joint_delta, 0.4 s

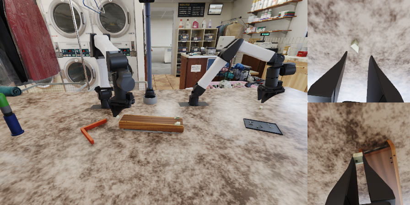R joints 31 13 98 68 90 -42, 333 -172 847, 2 1 -100, -95 30 -1, 15. L joints -76 30 79 61 90 0, 156 693 821, 4 17 -98, -97 24 1, 40. Camera 922 -11 1167, -91 4 -41, 5 100 -1

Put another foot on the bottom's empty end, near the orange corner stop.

R546549459499498480490
